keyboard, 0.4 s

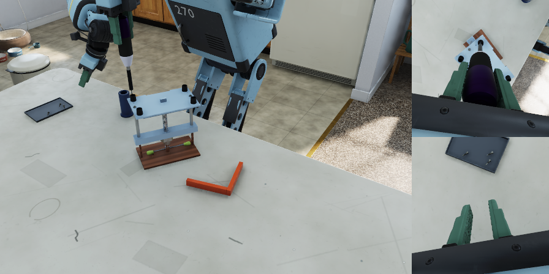R -432 624 1214, -48 88 6, 14 1 99, 26. L -222 378 986, -1 100 1, 51 -1 86, 37. Base. Camera 762, -1 58 81, 100 1 0

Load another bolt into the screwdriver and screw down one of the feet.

R> a47 f20 w17 k4 e26 l9 L> x36
